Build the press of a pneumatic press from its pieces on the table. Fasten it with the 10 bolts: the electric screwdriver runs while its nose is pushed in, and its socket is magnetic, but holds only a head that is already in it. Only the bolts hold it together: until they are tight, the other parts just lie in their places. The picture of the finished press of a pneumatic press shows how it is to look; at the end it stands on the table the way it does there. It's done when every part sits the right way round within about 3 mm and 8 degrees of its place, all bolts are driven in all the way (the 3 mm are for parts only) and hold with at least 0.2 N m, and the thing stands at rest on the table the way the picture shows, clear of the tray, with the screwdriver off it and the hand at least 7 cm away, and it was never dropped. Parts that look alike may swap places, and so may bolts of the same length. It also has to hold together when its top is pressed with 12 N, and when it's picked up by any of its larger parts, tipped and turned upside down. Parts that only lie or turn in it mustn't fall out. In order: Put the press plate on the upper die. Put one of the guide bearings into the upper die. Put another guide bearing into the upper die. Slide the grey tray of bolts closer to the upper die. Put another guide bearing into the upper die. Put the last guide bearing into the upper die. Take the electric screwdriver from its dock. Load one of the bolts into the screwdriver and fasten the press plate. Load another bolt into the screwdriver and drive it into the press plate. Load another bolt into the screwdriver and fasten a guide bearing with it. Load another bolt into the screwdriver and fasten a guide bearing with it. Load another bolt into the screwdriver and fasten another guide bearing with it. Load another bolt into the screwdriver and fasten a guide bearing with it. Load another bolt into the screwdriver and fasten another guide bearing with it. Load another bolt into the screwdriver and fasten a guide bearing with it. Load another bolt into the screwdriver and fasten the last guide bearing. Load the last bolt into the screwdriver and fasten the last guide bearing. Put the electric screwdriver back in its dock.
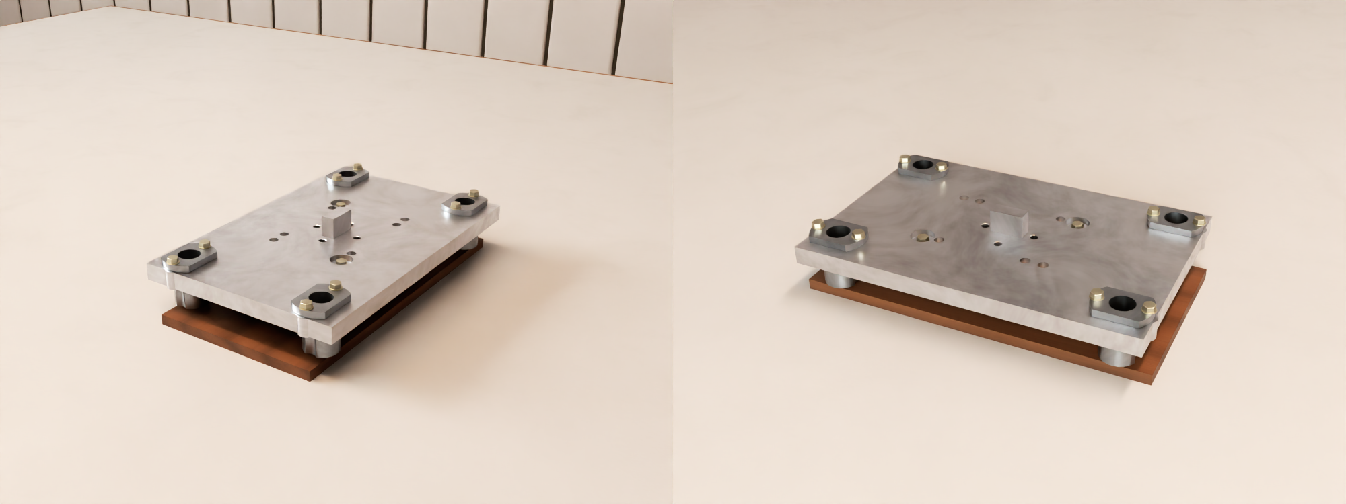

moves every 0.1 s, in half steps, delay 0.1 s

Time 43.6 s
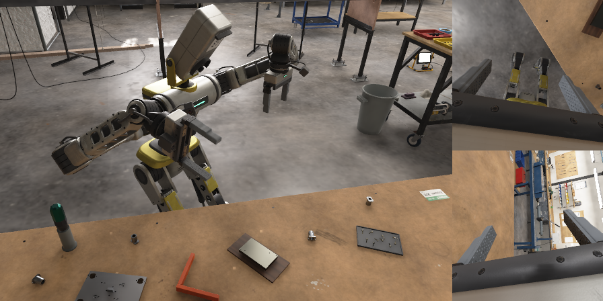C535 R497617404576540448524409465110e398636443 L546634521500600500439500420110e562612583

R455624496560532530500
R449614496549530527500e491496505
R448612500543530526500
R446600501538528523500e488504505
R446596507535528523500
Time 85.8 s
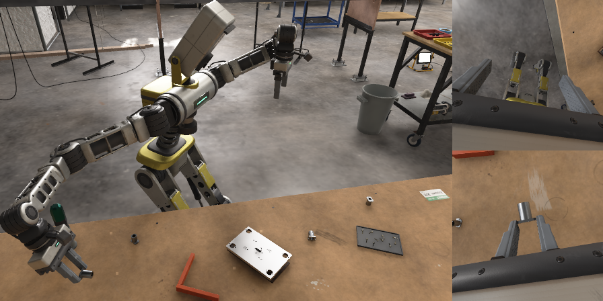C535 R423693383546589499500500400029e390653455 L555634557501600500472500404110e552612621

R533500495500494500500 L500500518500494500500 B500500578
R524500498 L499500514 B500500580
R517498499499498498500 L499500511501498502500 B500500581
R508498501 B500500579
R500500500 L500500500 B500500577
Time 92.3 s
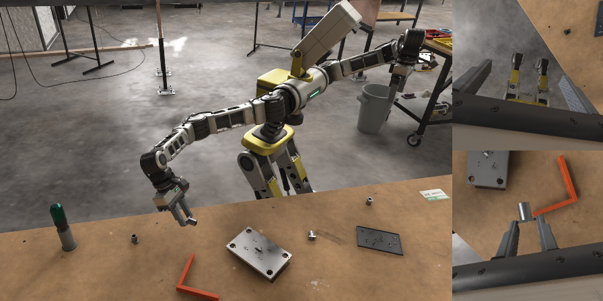C535 R476692435542589483462500407029e476654512 L663634547501600500439500421110e680612608

R503500497 L500500503
hold
hold
hold
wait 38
R506504500495494507500
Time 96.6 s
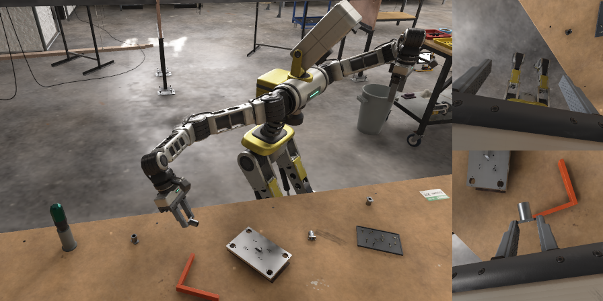C535 R477693434542589483463499407029e477654511 L663634547501600500439500421110e680612609

R513508500487488519500
R524514500478480532500
R534518500470470542500
R540520500468464549500
R541518499470464554500
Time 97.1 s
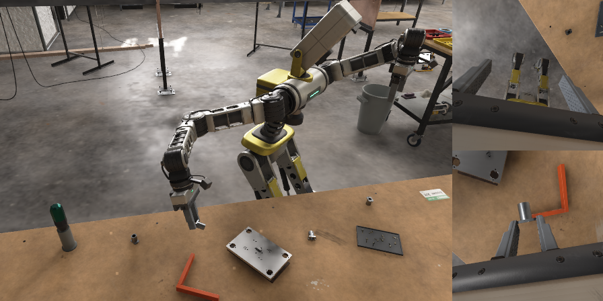C535 R483697434518594470488472405029e474656522 L663634547501600500439500421110e680612609

R543518500474464556500
R543516500478464558500e496488517
R543516500483466560500
R543516500485466563500
R542516503491468566500e504470465
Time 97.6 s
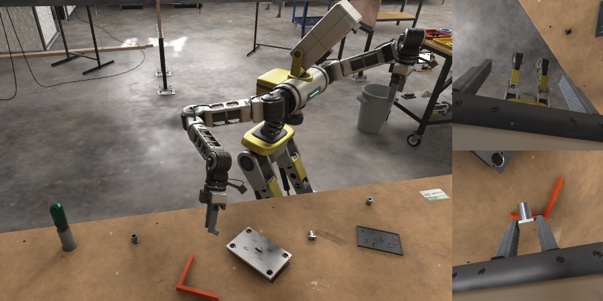C535 R495701434480586452539462416029e473650525 L663634547501600500439500421110e680612609

R541514505495470565500
R542514503499474567500
R542516503503476568500e533478400
R541512502506480569500
R539510503508482564500
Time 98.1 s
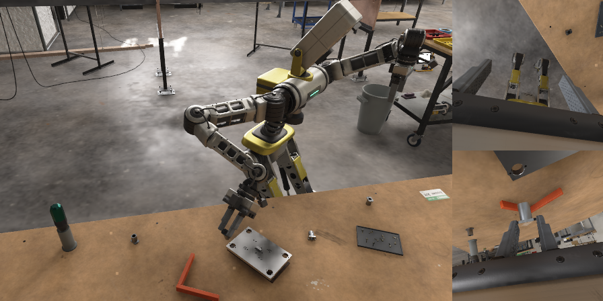C535 R506705435446562443571498430029e480644503 L663634547501600500439500421110e680612609

R531510502507488552500
R521516503506492534500
R511520501504496520500
R506522500503498510500
R503518500501500504500
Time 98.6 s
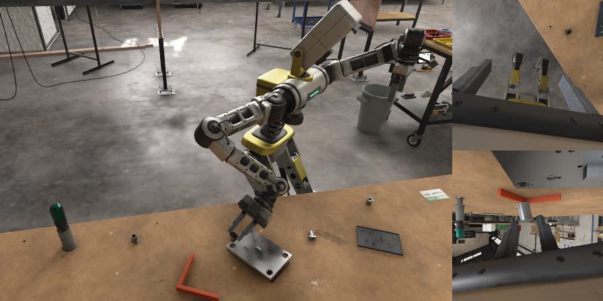C535 R512710436434547442573524436029e491644487 L663634547501600500439500421110e680612609

R500514500
R500510500
hold
R500500500
hold
hold
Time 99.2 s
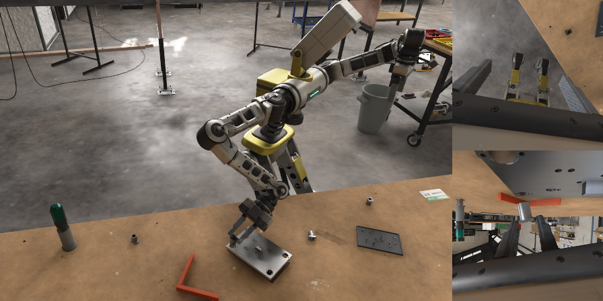C535 R512712436433546442573524436029e492644485 L663634547501600500439500421110e680612609

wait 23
R498504501500498500500
R500508503503494500500
R500510503
R498510501502498499500
R497510500
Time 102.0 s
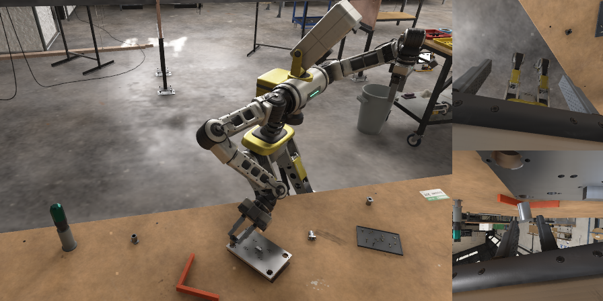C535 R512714436435547440575525438029e492644485 L663634547501600500439500421110e680612609

R498508501
R500506500
R502506499
hold
R500502500
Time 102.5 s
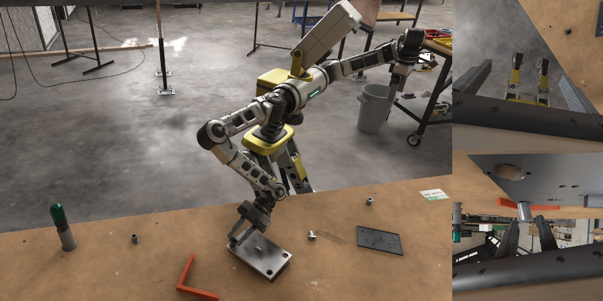C535 R511716436435548440575524438029e493644485 L663634547501600500439500421110e680612609

R500502500
R502502499
hold
R502502499499500498500
R502502499496500495500
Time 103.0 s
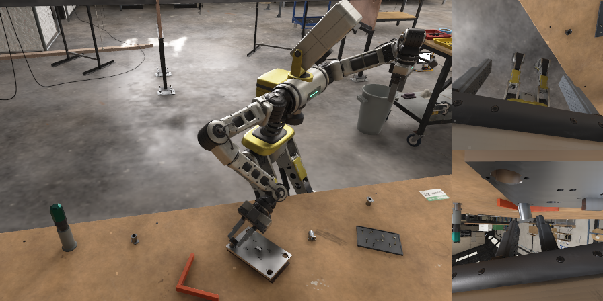C535 R512716436435548440575524438029e493644484 L663634547501600500439500421110e680612609

R500502500495500494500e491504511
R498500501492500491500
R498500501491500489500
R498500501491500489500
R498502501490500488500
